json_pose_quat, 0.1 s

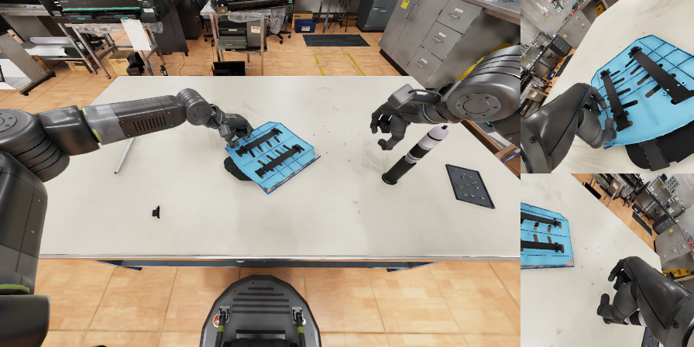R 499 -299 932, 0 0 -100, 100 0 0, 16, tips 17 26 106, 17 69 108, 6 43 74, -10 40 66, -21 39 60. L 615 76 806, 4 -5 -100, -67 74 -7, 9, tips 17 -30 107, 18 -64 108, 6 -43 74, -10 -41 66, -22 -39 60. Base. Camera 158 0 1250, 59 1 -81, 1 -100 0
{"right": {"position": [0.499, -0.299, 0.932], "rotation": [0.002, -0.707, -0.707, -0.001], "gripper": 0.016, "thumb": [0.017, 0.026, 0.106], "index": [0.017, 0.069, 0.108], "middle": [0.006, 0.043, 0.074], "ring": [-0.010, 0.040, 0.066], "little": [-0.021, 0.039, 0.060]}, "left": {"position": [0.615, 0.076, 0.806], "rotation": [0.011, -0.357, 0.933, -0.031], "gripper": 0.009, "thumb": [0.017, -0.030, 0.107], "index": [0.018, -0.064, 0.108], "middle": [0.006, -0.043, 0.074], "ring": [-0.010, -0.041, 0.066], "little": [-0.022, -0.039, 0.060]}, "base": [0.000, 0.000, 0.000]}

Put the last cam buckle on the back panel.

{"right": {"thumb": [0.017, 0.025, 0.106], "ring": [-0.010, 0.040, 0.065]}, "left": {"position": [0.606, 0.085, 0.810], "rotation": [0.014, -0.324, 0.945, -0.032], "gripper": 0.015, "thumb": [0.017, -0.026, 0.107], "index": [0.017, -0.068, 0.108]}}
